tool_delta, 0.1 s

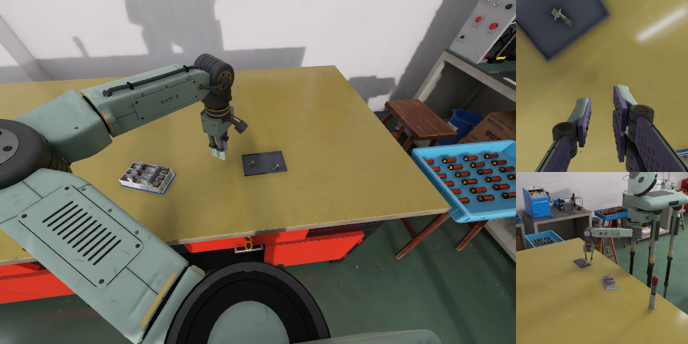R -116 458 468, -7 100 4, -44 0 -90, 21. Base. Camera 538, 0 77 63, 100 0 0

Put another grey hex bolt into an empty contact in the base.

R534479500497499459500 B500500500
